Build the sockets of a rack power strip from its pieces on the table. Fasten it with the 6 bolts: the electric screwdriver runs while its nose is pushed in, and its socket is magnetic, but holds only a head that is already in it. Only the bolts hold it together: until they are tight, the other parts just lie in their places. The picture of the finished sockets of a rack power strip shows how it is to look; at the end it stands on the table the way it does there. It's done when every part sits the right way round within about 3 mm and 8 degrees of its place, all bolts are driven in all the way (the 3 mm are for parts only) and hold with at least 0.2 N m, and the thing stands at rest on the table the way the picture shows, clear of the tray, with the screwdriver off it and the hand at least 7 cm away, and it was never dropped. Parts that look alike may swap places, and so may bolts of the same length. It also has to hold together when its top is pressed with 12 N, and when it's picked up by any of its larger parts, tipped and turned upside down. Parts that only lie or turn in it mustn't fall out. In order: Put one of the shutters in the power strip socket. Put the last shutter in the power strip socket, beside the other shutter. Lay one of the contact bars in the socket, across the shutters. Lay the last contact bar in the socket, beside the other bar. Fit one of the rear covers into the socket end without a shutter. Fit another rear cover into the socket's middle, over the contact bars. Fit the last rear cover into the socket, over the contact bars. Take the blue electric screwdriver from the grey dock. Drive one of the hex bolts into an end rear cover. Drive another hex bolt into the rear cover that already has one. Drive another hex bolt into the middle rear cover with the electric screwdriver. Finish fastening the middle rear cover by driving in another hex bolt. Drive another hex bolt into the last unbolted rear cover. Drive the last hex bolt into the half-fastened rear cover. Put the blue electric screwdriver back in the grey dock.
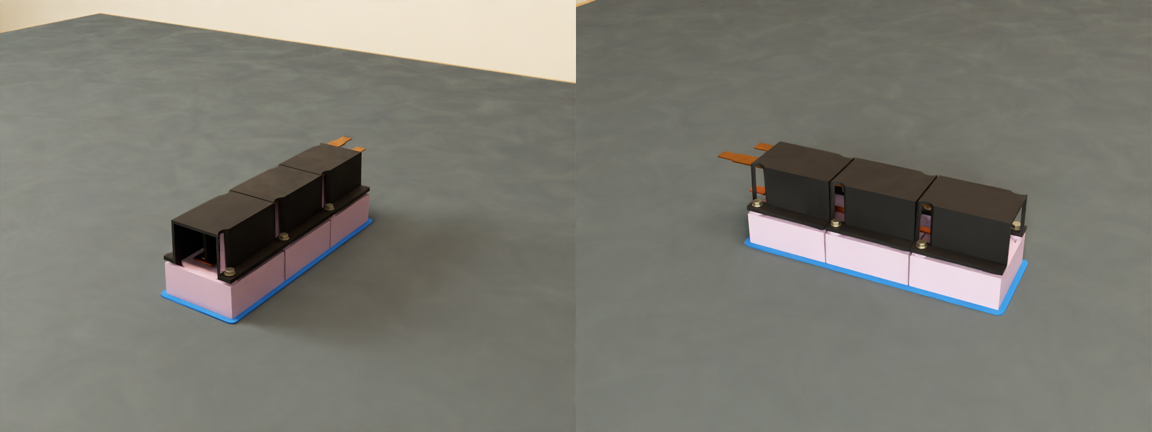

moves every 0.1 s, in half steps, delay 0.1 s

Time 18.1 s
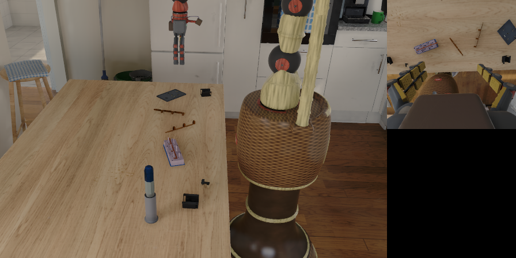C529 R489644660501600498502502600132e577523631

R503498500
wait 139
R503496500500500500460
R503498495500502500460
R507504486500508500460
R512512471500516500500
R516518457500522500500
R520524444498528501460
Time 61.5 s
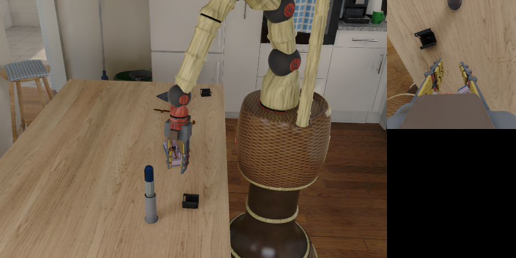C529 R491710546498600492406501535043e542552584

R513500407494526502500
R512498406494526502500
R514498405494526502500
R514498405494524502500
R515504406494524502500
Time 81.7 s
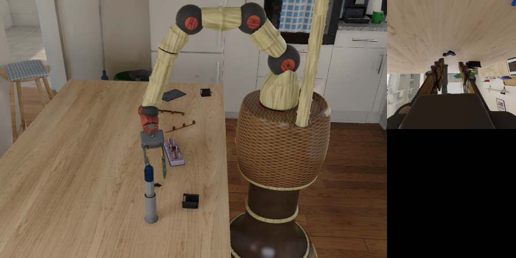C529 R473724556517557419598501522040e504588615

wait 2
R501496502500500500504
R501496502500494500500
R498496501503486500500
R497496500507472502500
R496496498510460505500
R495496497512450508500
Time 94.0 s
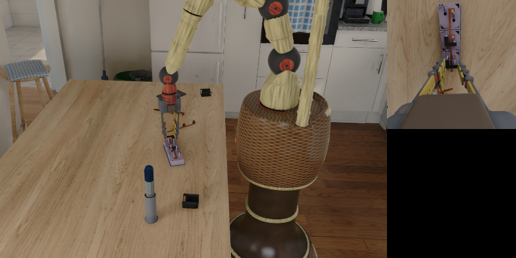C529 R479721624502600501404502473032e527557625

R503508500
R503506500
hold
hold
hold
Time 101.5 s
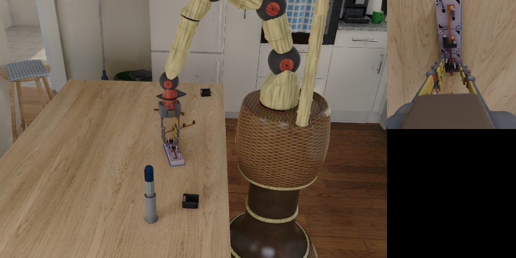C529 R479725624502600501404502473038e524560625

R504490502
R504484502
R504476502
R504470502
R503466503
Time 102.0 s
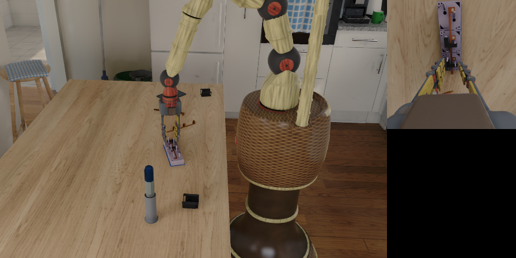C529 R480721624501600501404501473038e527557625

R503470503
R501478502
R501484502
hold
hold
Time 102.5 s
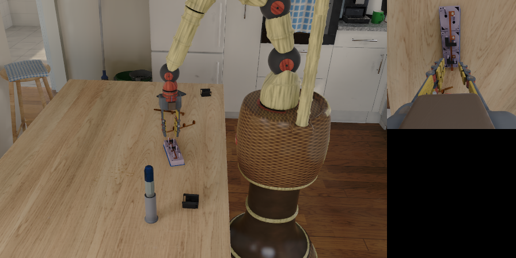C529 R480716624501600501404502473038e530553625

hold
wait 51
R501496502500502500488
R501496504500510500500
R501496510500522500500
R501496517500540500500
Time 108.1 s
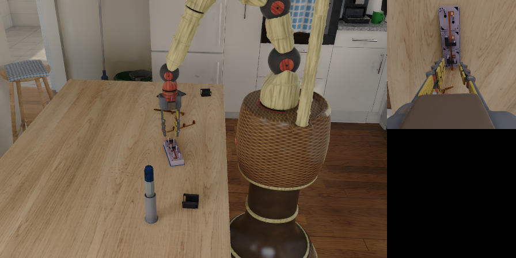C529 R480716625502600501403502478038e530553626

R504494523500556500500
R506494526500570500500
R506494529500580500500
R507494533500584500500
R506494535500584500500
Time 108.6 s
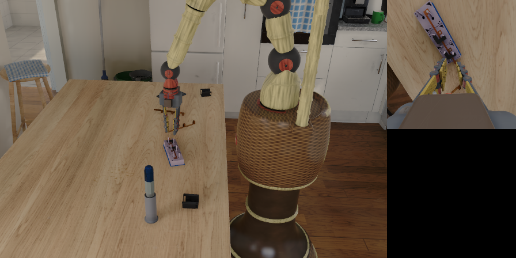C529 R480715632502600500407502537026e531553630

R506496535501584502500
R506498535501584502500
R508498535500584500500
R510496536500584500500
R510496536502584499500
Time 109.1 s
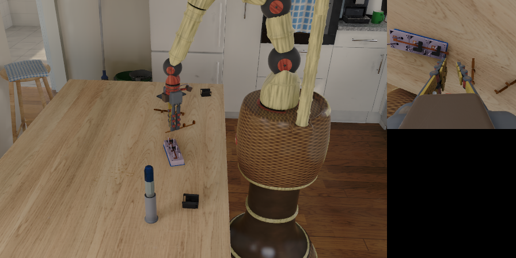C529 R481715642501600499460502592026e532553635

R510498536502584499500
R510498536500584500500
R513498537500584500500
R514500538500584500500
R515502537500584500500
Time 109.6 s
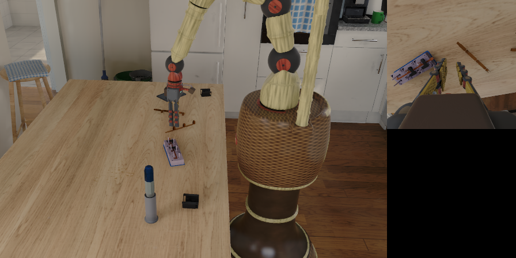C529 R485715652501600498536502593026e533553640

R514502535500584500500
R516502534500584500500
R517502533502584499500
R519502531502584499500
R516502531500584500500
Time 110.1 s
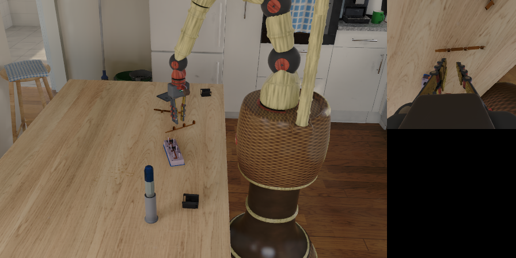C529 R489717661499600498591501541026e534553646

R516504531500584500500
R515506530502584499500
R515508527503584500500
R513508525501584502500
R515506524500582500500
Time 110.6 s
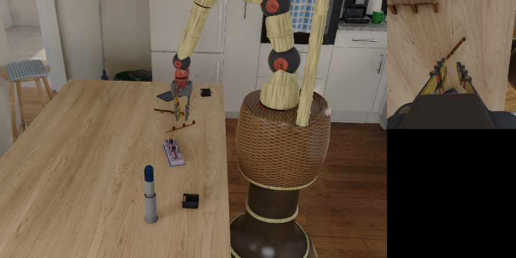C529 R494719668499600499594501465026e535555651

R514504522500574500500
R511504519500562500500
R509504514501544502500
R505502506503528500500
hold
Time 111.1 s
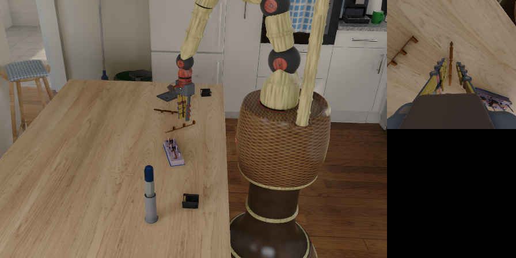C529 R496721673498600500558501419026e535556654

R502498499500502500500
hold
R503496500500500500500
hold
R502496499
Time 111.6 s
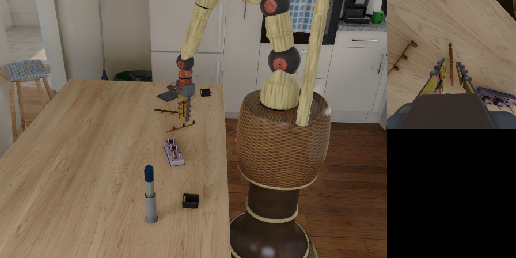C529 R496721673499600500557501418026e535556654

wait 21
R502500499500500500494
R503506500
R503514500
R503520500500500500504
R503524497501500502490
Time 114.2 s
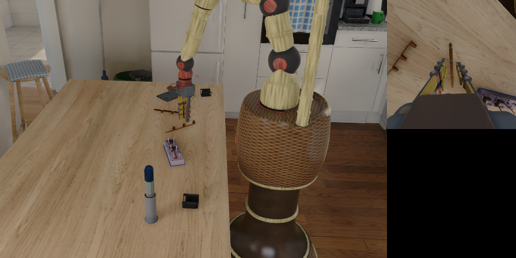C529 R496724673499600500557501418020e533559655

R503524497501500502497
R502522499
R500518500
R500512500
R502508499
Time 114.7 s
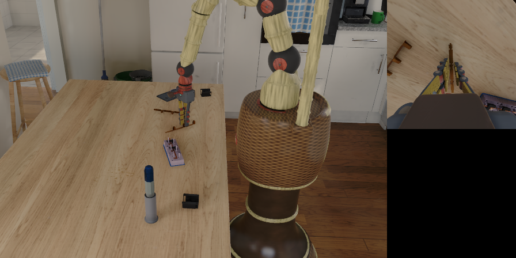C529 R496730673498600501557501418018e530563657

R502504499
hold
hold
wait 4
R500498500
R500500500
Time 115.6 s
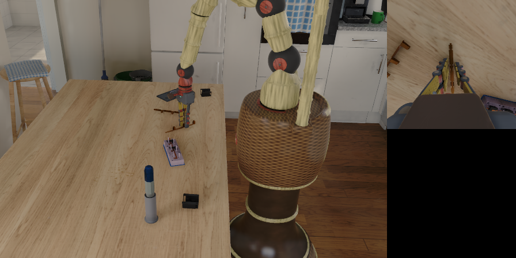C529 R496731673498600501557502418017e529564657

R503502500
R503502500
R502496499
hold
hold
hold
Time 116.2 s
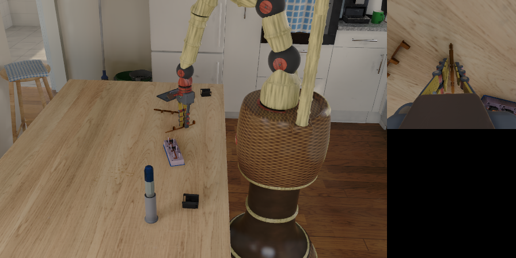C529 R496732673498600501557502418017e529564657

hold
hold
hold
R503498500500500500492
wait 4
R502496499500500500497
hold
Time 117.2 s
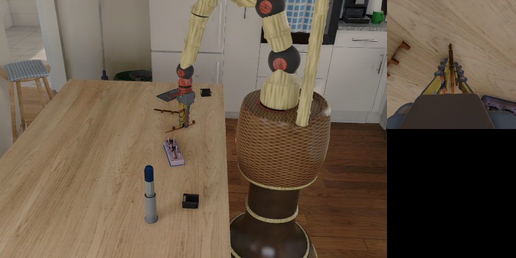C529 R496732673498600501557501418010e529564657

hold
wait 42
R502494499
R503490500
R503480500
R502470499
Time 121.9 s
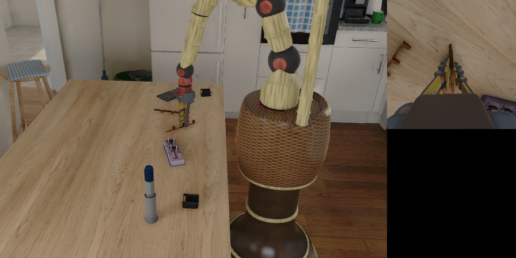C529 R496730674498600501558501418010e530563657

R502462493497498503500
R506456485491492505500
R509458477481484508500
R510464465473478512500e542492506
R511472457466474516500
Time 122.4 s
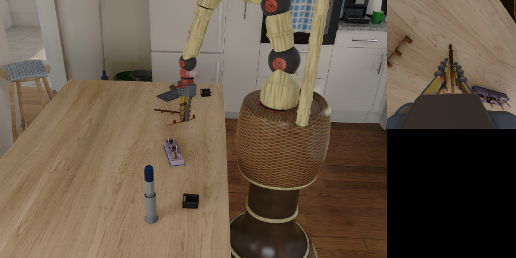C529 R497720669493599489566496425010e539556656

R514480446457468518500
R511482441451464523500
R511488436448464525500
R510486437448466525500
R510488437448468525500
